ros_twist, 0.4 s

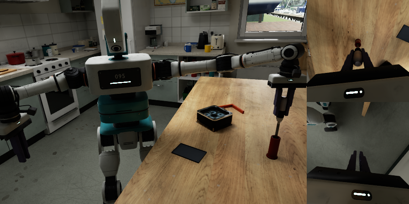R 419 -390 162, 0 0 -100, 97 -26 0, 12. L 417 676 232, 1 0 -100, -26 -96 0, 29. Base. Camera 1151 38 650, -92 11 -39, 14 99 -5

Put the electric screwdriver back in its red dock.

right_twist: {linear: {x: 0.000, y: 0.000, z: 0.000}, angular: {x: 0.00, y: 0.00, z: 0.00}}
right_gripper: {position: 0.012}
left_twist: {linear: {x: 0.000, y: 0.003, z: -0.108}, angular: {x: 0.00, y: 0.00, z: 0.00}}
left_gripper: {position: 0.000}
cmd_vel: {linear: {x: 0.000, y: 0.000}, angular: {z: 0.000}}
